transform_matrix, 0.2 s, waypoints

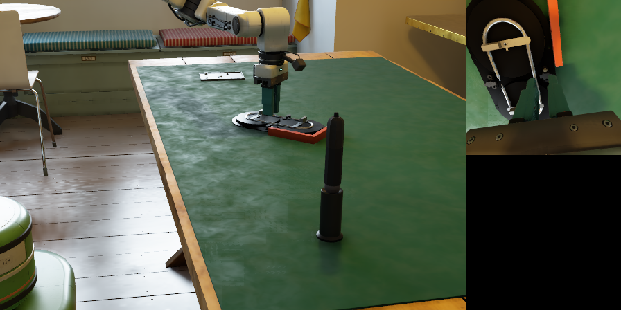R 774 -178 60, 0 1 -100, -68 -73 0, 18. Base. Camera 336 -1912 578, 18 92 -34, 98 -19 0
matrix: 0.735 -0.678 -0.002 0.774 -0.678 -0.735 0.005 -0.178 -0.005 -0.003 -1.000 0.060; gripper: 0.018
base: 0.000 0.000 0.000

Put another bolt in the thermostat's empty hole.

matrix: 0.851 -0.524 -0.002 0.776 -0.524 -0.851 0.004 -0.107 -0.004 -0.003 -1.000 0.084; gripper: 0.019
